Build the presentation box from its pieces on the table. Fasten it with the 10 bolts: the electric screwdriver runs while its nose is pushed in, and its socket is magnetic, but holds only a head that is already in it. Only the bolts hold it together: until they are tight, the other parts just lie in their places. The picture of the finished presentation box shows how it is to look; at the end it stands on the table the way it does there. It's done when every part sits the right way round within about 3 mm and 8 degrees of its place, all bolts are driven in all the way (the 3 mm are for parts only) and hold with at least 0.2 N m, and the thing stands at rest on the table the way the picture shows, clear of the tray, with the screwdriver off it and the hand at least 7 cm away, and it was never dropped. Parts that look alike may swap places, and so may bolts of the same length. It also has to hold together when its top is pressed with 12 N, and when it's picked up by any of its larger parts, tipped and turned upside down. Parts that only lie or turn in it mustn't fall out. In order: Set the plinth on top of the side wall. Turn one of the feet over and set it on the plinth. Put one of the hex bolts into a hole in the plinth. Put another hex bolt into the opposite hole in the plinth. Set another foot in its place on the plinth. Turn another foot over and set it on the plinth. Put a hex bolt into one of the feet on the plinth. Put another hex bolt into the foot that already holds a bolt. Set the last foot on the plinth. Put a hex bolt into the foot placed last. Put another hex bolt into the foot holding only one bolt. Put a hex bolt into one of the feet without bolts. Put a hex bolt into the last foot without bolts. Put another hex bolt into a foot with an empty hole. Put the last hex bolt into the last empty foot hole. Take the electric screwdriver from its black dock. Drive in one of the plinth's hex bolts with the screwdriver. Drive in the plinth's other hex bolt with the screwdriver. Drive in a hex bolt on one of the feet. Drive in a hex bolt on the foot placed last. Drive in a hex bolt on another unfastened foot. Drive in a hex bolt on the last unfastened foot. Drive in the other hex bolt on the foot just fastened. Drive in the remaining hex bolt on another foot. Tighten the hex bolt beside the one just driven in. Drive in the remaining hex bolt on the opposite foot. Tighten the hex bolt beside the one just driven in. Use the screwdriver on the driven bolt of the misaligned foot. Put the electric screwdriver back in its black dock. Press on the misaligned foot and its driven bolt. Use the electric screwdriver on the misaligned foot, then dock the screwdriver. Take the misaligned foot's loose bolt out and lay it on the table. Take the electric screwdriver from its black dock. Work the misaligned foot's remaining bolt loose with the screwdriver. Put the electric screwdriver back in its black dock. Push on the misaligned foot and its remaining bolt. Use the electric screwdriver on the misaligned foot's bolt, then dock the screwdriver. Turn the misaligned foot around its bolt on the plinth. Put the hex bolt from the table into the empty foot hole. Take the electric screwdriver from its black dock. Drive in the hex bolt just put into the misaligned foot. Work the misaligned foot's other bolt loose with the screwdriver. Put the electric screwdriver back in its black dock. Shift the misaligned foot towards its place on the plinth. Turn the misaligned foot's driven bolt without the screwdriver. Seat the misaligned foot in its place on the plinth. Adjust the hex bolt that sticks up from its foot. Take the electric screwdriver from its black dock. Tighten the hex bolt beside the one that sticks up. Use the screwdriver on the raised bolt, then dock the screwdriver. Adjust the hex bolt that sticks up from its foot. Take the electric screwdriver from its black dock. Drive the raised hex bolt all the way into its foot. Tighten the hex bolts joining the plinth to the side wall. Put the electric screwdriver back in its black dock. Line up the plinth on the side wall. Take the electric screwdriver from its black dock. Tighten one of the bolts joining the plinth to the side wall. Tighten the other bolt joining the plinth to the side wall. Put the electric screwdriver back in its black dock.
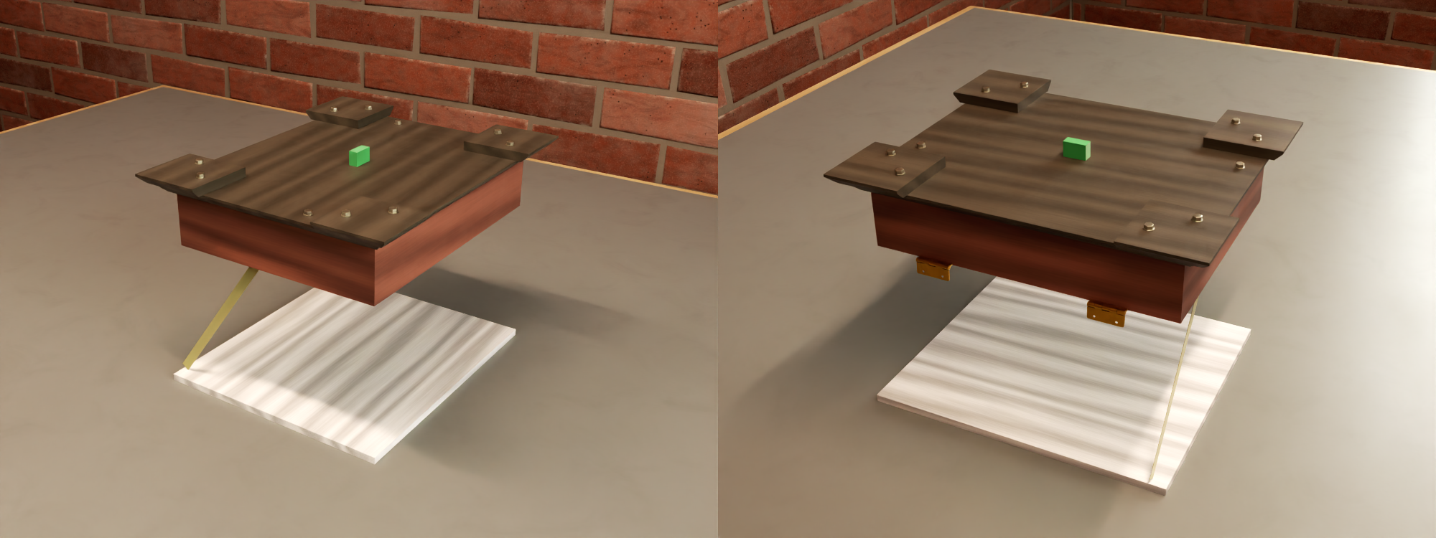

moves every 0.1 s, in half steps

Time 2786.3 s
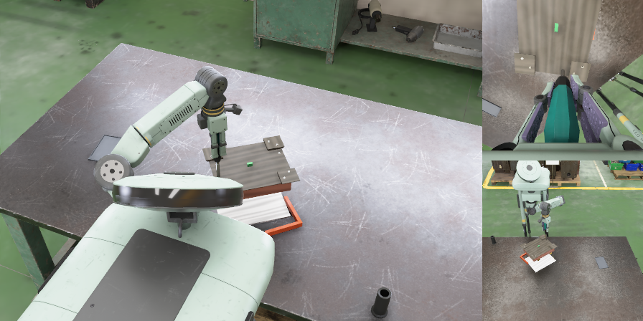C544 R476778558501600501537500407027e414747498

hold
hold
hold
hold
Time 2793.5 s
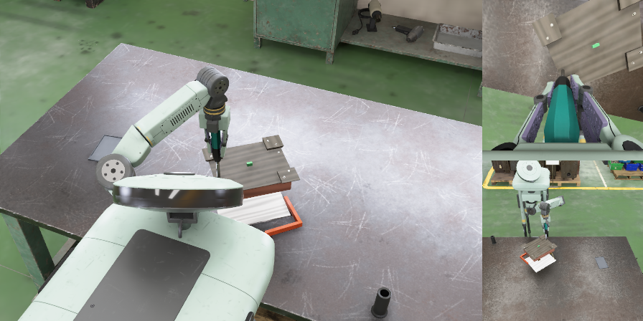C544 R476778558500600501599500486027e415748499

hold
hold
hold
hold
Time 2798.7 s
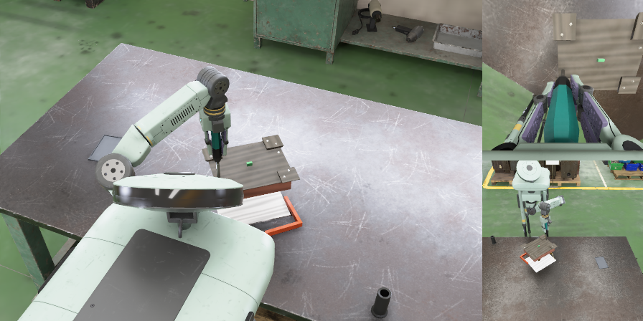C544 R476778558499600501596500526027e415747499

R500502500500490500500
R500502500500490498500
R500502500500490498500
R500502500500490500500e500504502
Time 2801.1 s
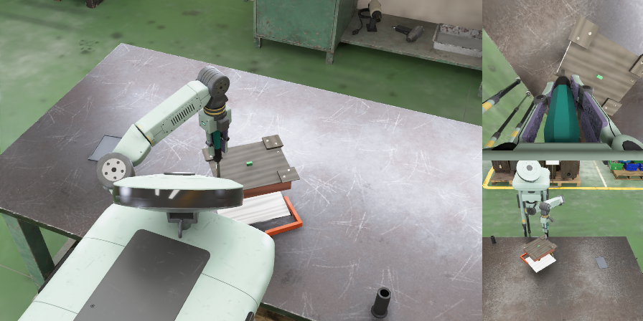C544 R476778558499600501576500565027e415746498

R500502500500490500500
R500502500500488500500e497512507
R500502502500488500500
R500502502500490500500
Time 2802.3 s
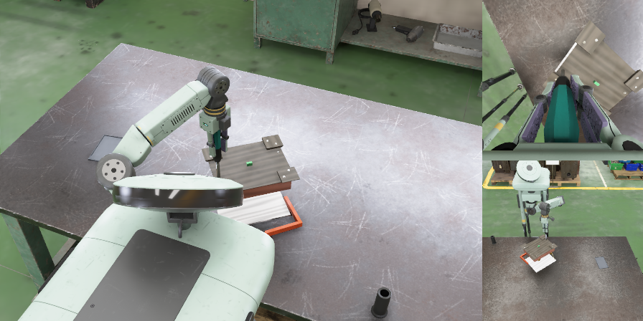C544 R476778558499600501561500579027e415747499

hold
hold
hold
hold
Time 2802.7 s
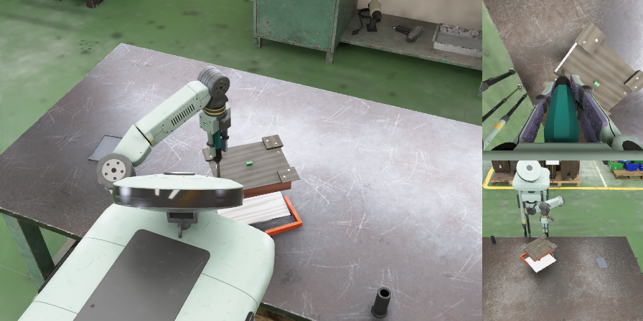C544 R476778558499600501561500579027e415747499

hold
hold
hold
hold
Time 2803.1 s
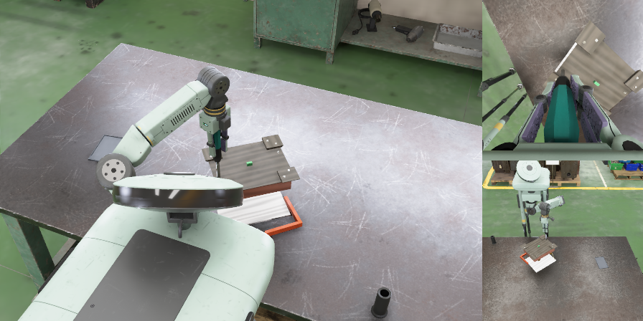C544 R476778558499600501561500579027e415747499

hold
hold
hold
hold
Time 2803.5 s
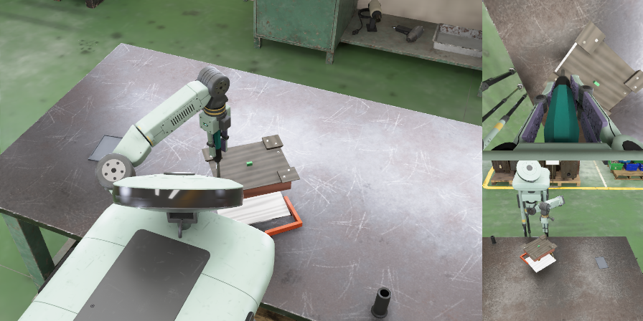C544 R476778558499600501561500579027e415747499

hold
hold
hold
hold
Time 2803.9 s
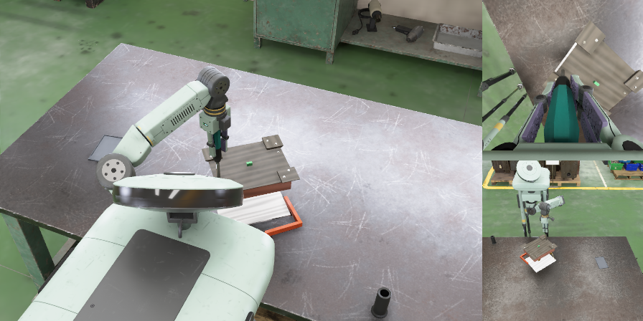C544 R476778558499600501561500579027e415747499

hold
hold
hold
hold
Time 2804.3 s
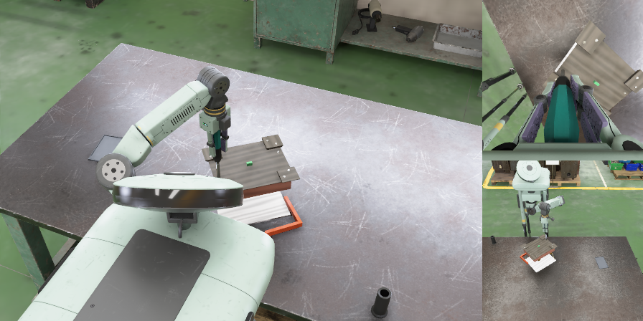C544 R476778558499600501561500579027e415747499

hold
hold
hold
hold
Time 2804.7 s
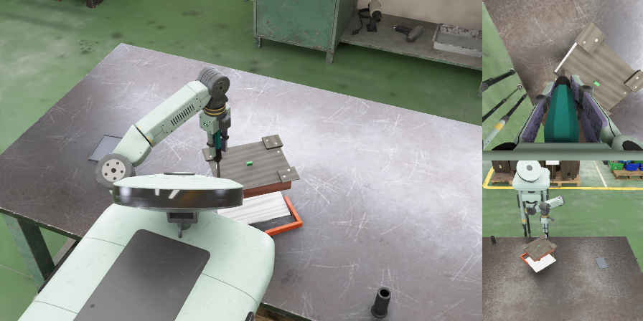C544 R476778558499600501561500579027e415747499

hold
hold
hold
hold
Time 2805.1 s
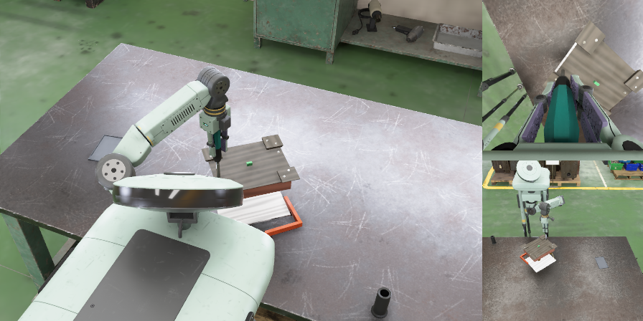C544 R476778558499600501561500579027e415747499

hold
hold
hold
hold
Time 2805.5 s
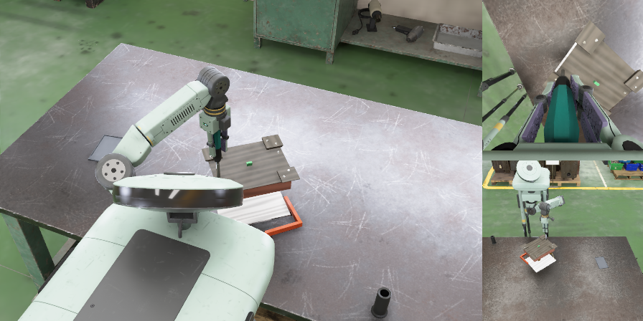C544 R476778558499600501561500579027e415747499

hold
R500502500500496500500
R500502500500492500500
R500502500500490500500
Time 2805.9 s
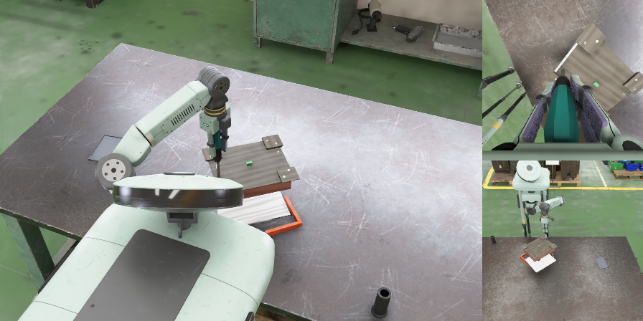C544 R476778558499600501559500581027e415747499

R500502502500490500500
R500502502500488500500
R500502502500488500500
R500502500500488500500
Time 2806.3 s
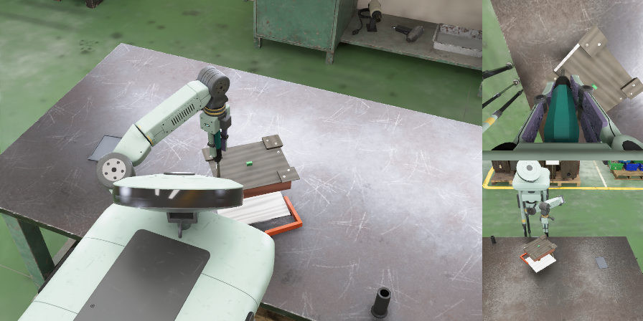C544 R476778558499600501552500585027e415746498

R500502500500490500500
R500502500500490500500
R500502500500490500500
R500502500500490500500e499510506
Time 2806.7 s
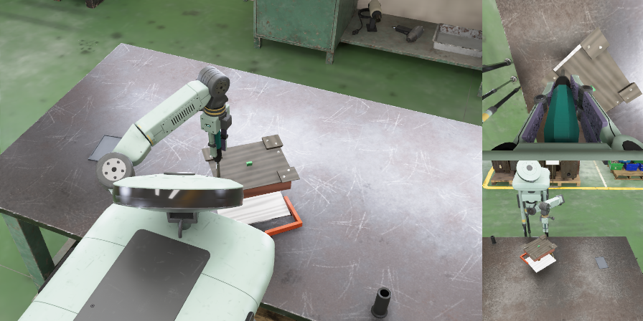C544 R476778558499600501546500589027e415745498

R500502500500490500500
R500502500500488500500e499512508
R500502500500488500500
R500502500500490500500
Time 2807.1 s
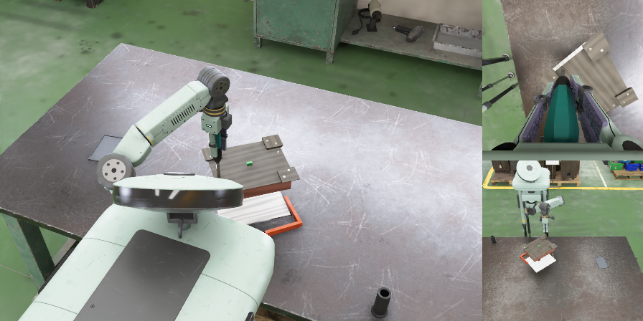C544 R476778558499600501538500592027e415747499

R500502502500490500500e499510506
R500502502500490500500
R498502502500490500500
R498502500500488500500
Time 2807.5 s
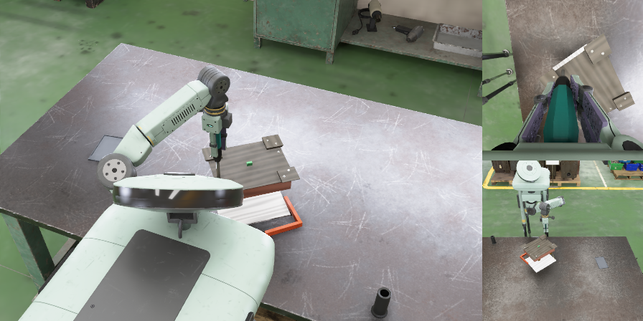C544 R476778558499600500532500595027e415748500

R498502500500488500500
R500502500500490500500
R500502500500490500500
R500502500500490500500
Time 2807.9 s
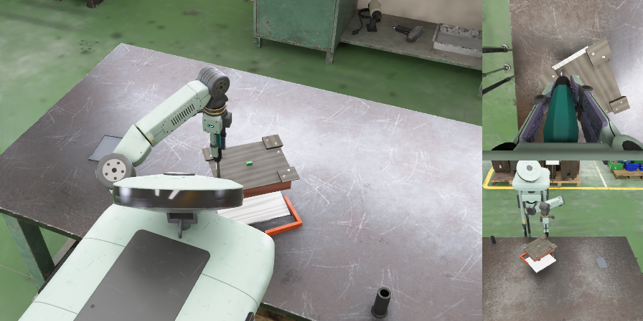C544 R476778558499600500524500597027e415747499

R500502500500490500500
R500502500500488500500
R500502502500488500500
R500502502500490500500
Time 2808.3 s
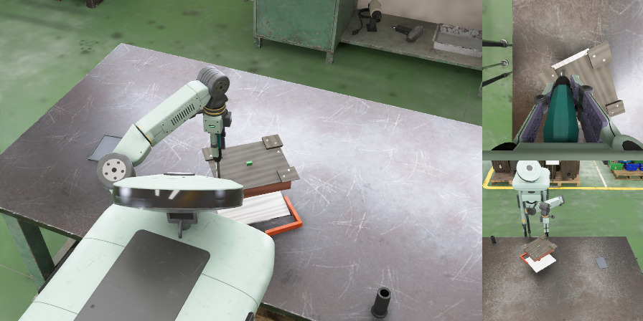C544 R476778558499600500517500599027e415746499

R500502500500490500500
R500502500500490500500e499506506
R500502500500490500500
R500502500498490500500e501508508
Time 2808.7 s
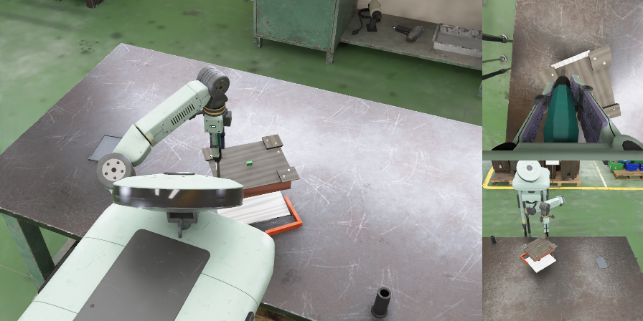C544 R476778558499600500510500600027e415747499

R500502500500488500500
R500502500500488500500
R500502500500490500500
R500502500500490500500
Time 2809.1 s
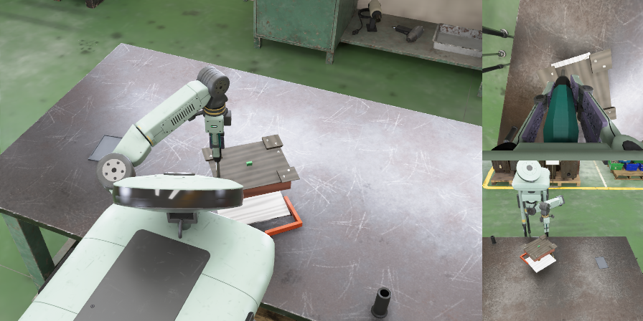C544 R476778558499600500502500600027e415747499

R500502500498490500500
R500502502498490500500
R500502500500490500500
R500502500500488500500e499504504
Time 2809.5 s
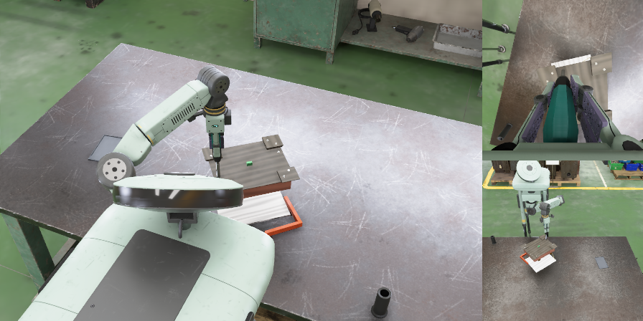C544 R476778558499600500494500600027e416746499

R500502500500488500500
R500502502500490500500e501508508
R500502500500490502500
R500502500500490500500
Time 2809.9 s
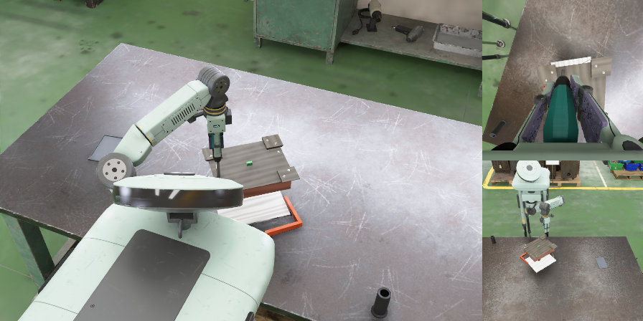C544 R476778558499600500487500599027e415747499

R500502500500490500500
R500502500500488500500
R500502500500488500500
R498502502500490500500
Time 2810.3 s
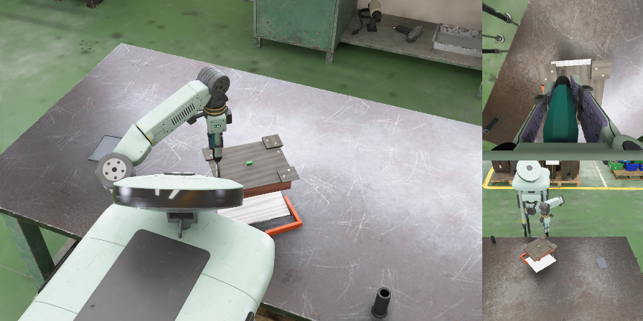C544 R476778558499600500479500598027e415746499

R498502502500490500500
R500502502500490500500e501504504
R500502500500490500500
Re499510508
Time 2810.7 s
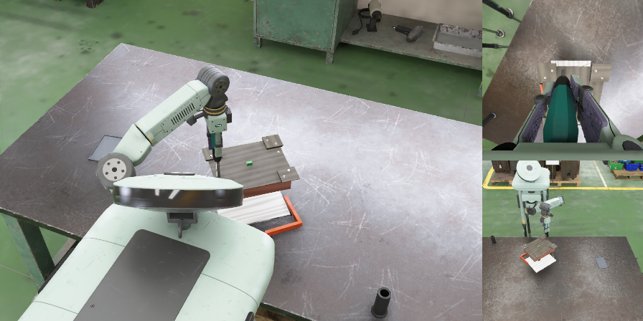C544 R476778558500600500473500596027e416746499

hold
hold
hold
R500502500500498500500
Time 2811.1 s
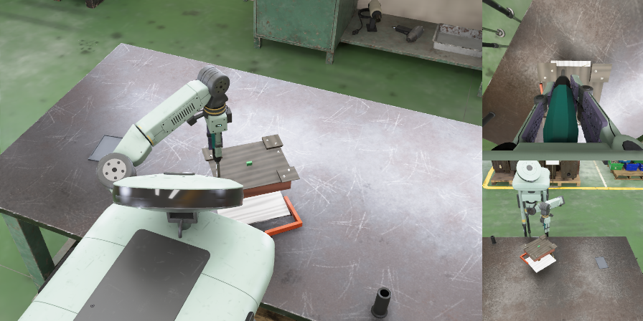C544 R476778558500600500472500596027e415747500

hold
hold
hold
hold
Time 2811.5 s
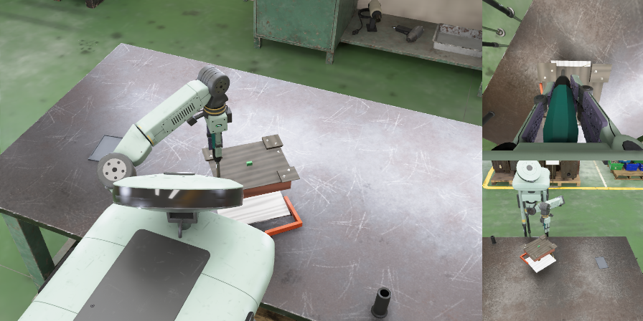C544 R476778558499600499472501596027e415747500

hold
hold
hold
hold
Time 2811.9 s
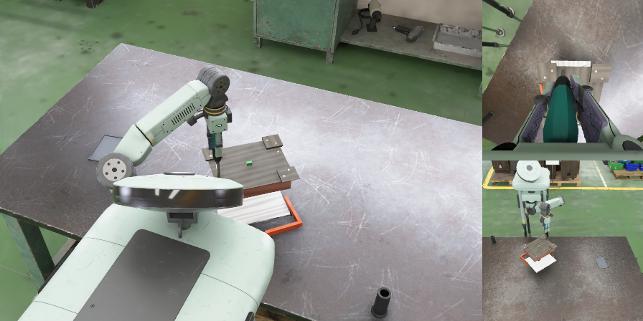C544 R476778558500600499472500596027e415747500

hold
hold
hold
hold
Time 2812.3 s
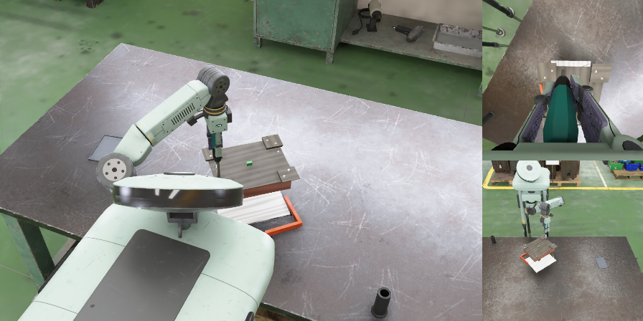C544 R476778558500600499472501596027e415747500

hold
hold
hold
hold
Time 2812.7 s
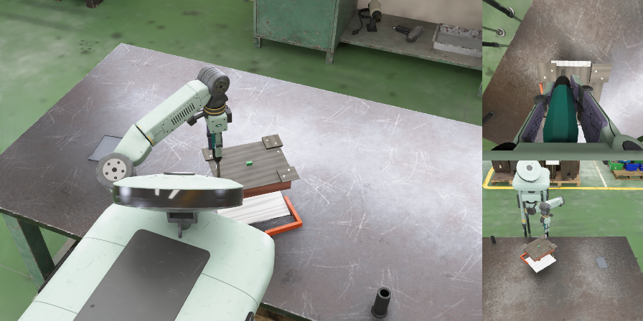C544 R476778558500600499472501596027e415747500

hold
hold
hold
hold
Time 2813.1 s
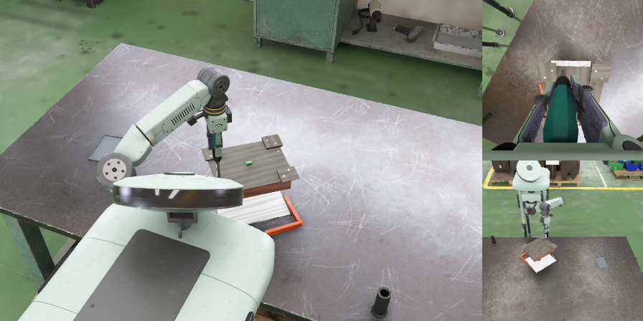C544 R476778558500600499472500596027e415747500

hold
hold
hold
hold
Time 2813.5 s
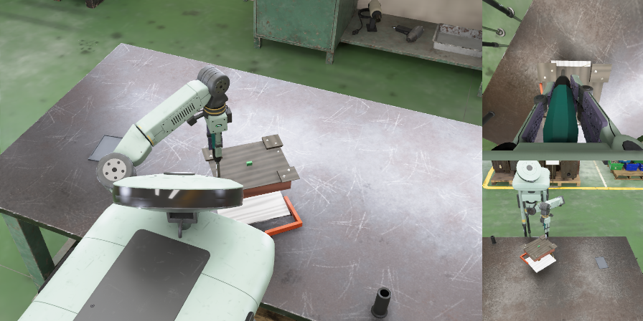C544 R476778558500600499472500596027e415747500

hold
hold
hold
hold
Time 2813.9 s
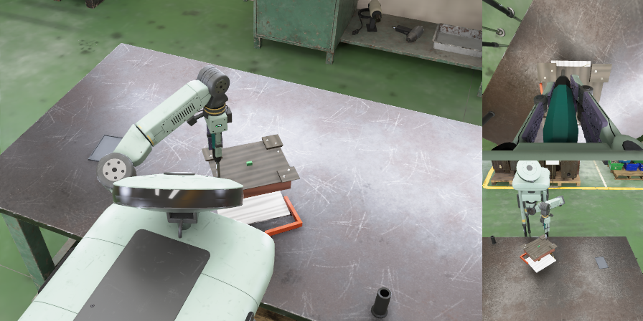C544 R476778558500600499472500596027e415747500

hold
hold
hold
hold
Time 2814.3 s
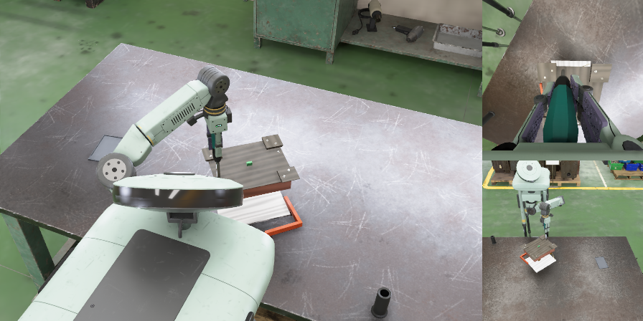C544 R476778558500600499472500596027e415747500

hold
hold
hold
hold
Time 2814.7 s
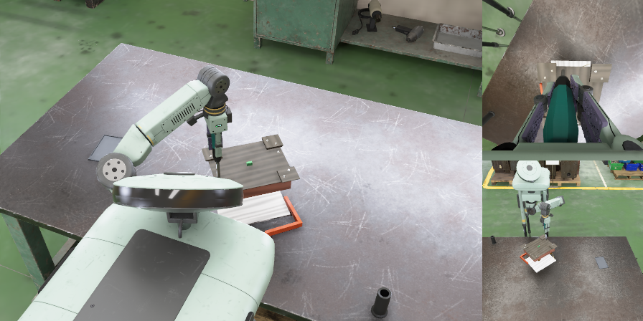C544 R476778558500600499472501596027e415747500

hold
hold
hold
hold
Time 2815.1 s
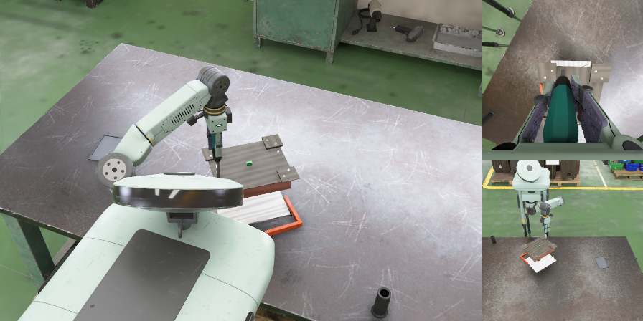C544 R476778558500600499472500596027e415747500

hold
hold
hold
hold
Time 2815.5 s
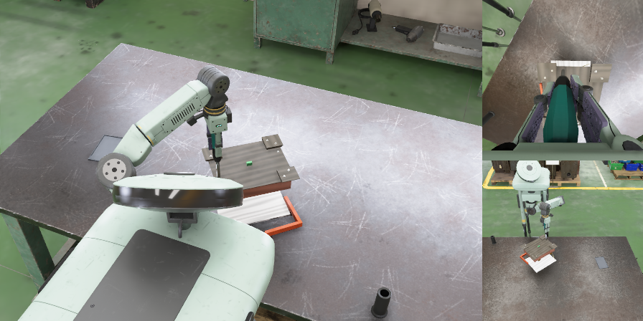C544 R476778558500600499472500596027e415747500

hold
hold
hold
hold
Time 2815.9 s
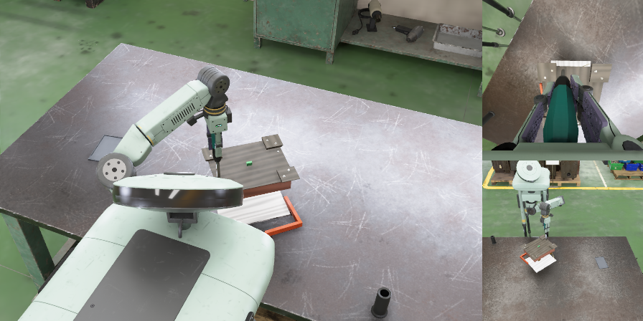C544 R476778558500600499472500596027e415747500

hold
hold
hold
hold
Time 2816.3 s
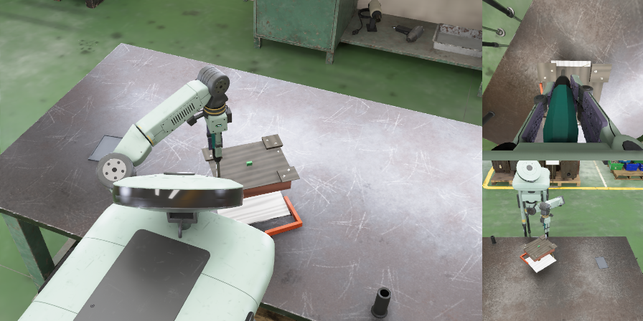C544 R476778558500600499472501596027e415747500

hold
hold
hold
hold
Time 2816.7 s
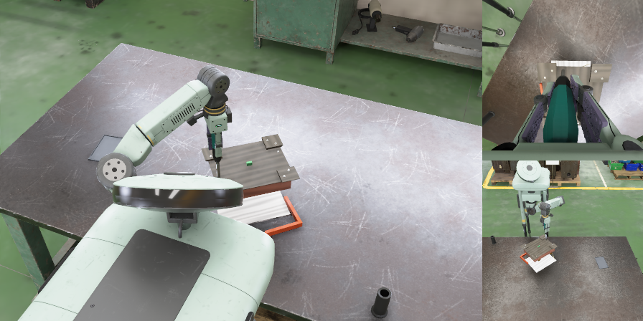C544 R476778558500600499472501596027e415747500

hold
hold
hold
hold
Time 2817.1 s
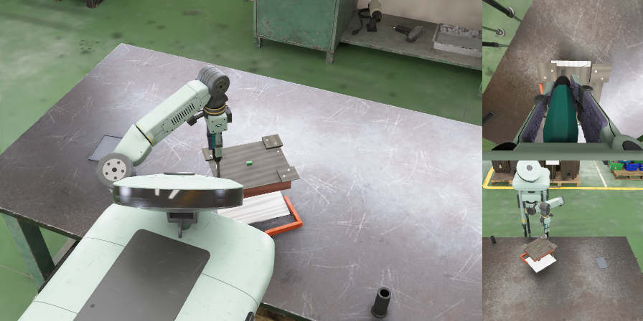C544 R476778558500600499472500596027e415747500

hold
hold
hold
R500500500
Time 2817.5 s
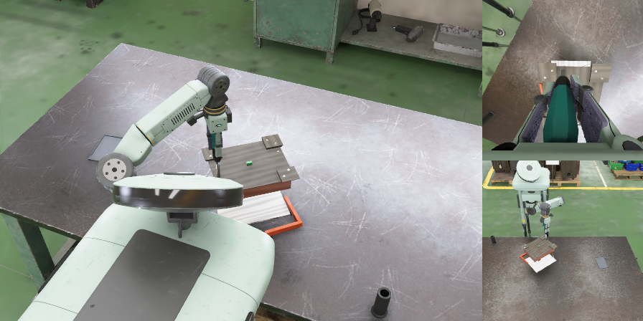C544 R476778558500600499472501596027e415747500

R500496500
R500490500
R502482502
R506474501
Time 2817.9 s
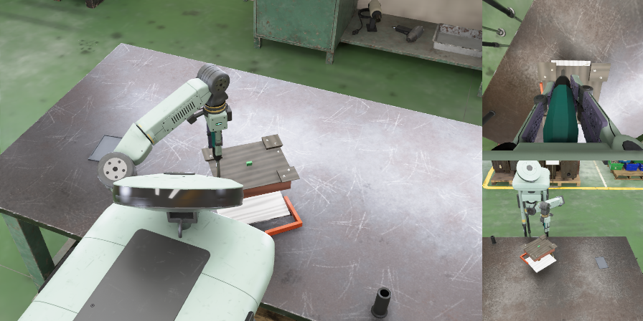C544 R477776559500600499471501596027e416746500

R510478500
R510486500
R506494501502500498500
hold
